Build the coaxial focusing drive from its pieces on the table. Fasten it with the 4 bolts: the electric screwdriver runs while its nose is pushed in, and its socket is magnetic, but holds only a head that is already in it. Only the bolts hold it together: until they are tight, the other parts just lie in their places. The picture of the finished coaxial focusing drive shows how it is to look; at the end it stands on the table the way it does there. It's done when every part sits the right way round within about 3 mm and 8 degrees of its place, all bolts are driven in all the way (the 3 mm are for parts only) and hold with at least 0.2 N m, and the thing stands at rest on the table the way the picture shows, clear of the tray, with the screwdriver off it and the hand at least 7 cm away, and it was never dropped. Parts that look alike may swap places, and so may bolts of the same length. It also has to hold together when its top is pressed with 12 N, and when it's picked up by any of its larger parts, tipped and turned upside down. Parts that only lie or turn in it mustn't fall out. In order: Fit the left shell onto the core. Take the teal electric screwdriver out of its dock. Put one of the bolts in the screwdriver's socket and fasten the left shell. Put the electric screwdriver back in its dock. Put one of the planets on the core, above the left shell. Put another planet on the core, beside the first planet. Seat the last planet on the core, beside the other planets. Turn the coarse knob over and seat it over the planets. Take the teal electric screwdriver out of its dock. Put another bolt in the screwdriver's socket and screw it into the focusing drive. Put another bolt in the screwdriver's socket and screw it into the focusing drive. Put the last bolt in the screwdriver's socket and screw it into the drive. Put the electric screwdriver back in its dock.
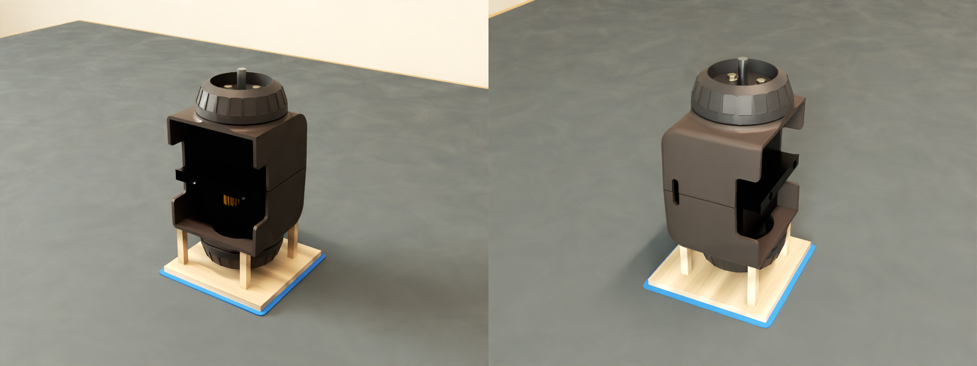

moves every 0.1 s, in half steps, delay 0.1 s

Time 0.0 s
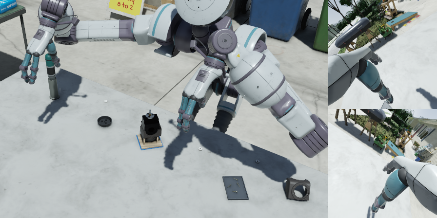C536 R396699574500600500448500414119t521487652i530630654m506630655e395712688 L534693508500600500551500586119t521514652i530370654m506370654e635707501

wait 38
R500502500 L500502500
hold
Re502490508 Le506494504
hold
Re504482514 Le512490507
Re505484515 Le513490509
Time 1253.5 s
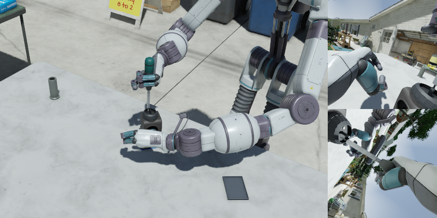C536 R478698564409499458542496409000t548576628i529548584m508547583e535721719 L480750543439552560579536549008t524462634i526421635m509445592e641716553

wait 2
Rm500508490
hold
R501502497
R503504496
R504504498
R503502501
R500502500i500507488
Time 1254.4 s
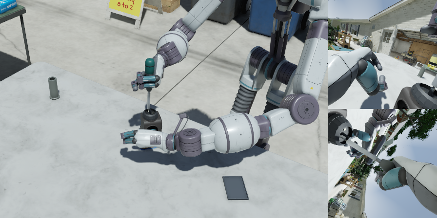C536 R478699563409499459541496409000t548576628i529548584m508547583e536722719 L480750543439552560579536549008t524462634i526421635m509445592e641716553

R498502501m499508489
R500502500
R500502500
R502502499
R500502500i501507488
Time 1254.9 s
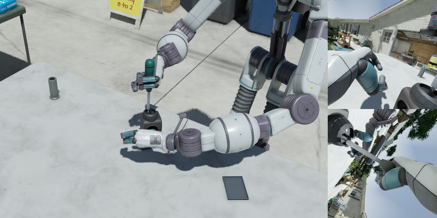C536 R478700563409499458542496409000t548576628i529548584m507547583e536722719 L480750543439552560579536549008t524462634i526421635m509445592e641716553

hold
Rm500508490
hold
Rm501508490
Ri502507489
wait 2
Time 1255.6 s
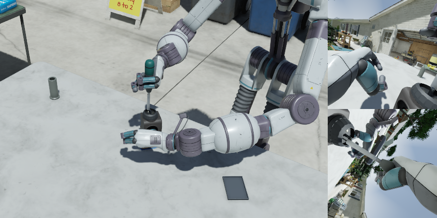C536 R478700563409499458542496409000t548576628i530548584m508547583e537722719 L480750543439552560579536549008t524462634i526421635m509445592e641716553

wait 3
Rm500507489
R500502500
R500508500
R500512500i501507489
R501512502
R501510502
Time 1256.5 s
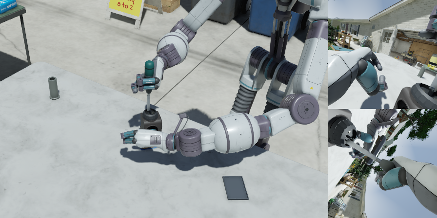C536 R478702563409499458542496409000t548576628i530548584m508547583e537723719 L480750543439552560579536549008t524462634i526421635m509445592e641716553

R500514500
R502516499m500508490
R502516499
hold
R500510500
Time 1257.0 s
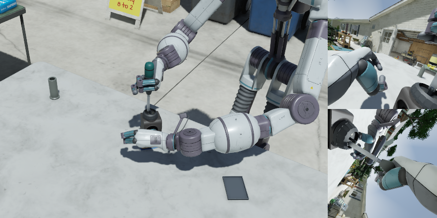C536 R478703563409500458542495409000t548576628i529548584m508547583e538723719 L480750543439552560579536549008t524462634i526421635m509445592e641716553

Ri501507488
R502508499
hold
hold
R503504501
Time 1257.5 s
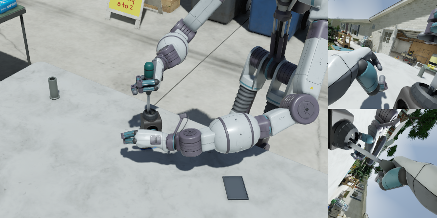C536 R478704563409501458542496409000t548576628i529548584m507547583e537722719 L480750543439552560579536549008t524462634i526421635m509445592e641716553

hold
R502506499
hold
hold
R503508501
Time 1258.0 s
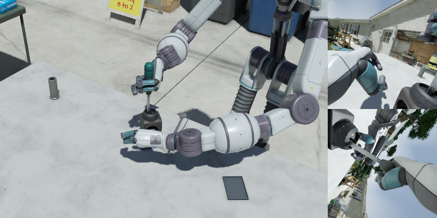C536 R478704563409501458542496409000t548576628i529548584m507547583e538723719 L480750543439552560579536549008t524462634i526421635m509445592e641716553

hold
hold
R502508499
hold
R502510499
